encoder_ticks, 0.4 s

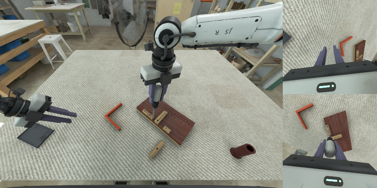R joints 112 23 -105 100 -71 80 53, 428 -65 211, 0 0 -100, 34 -94 0, 34. L joints 20 94 -40 112 -67 49 46, 396 352 100, 25 -46 -86, 56 -65 51, 29. Torso joints 346. Base. Head 0 48. Camera 149 0 553, 67 0 -74, 0 -100 0
3317,2310,852,3191,1237,2962,2654,34,2272,3118,1598,3324,1281,2604,2572,29,346,0,0,2048,2048,2594

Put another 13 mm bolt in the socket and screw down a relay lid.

3318,2310,853,3191,1238,2963,2654,0,2237,3187,1566,3255,1349,2547,2855,15,346,0,0,2048,2048,2594
